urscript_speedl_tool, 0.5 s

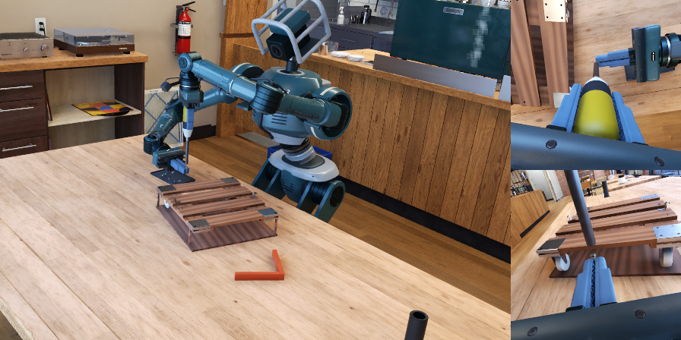R -187 715 1805, 67 14 -73, -74 0 -68, 2. L -179 546 1796, 1 100 0, -32 0 95, 35. Base. Camera 803, 3 36 93, 100 -8 0

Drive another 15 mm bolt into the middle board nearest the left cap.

speedl(in_tool([0.000, 0.000, 0.000, 0.00, 0.00, 0.00]), a=5) # right
rq_move(255) # right
speedl(in_tool([-0.002, 0.004, 0.010, 0.00, 0.00, 0.01]), a=5) # left
rq_move(255) # left
set_base([0.000, 0.000, 0.000])
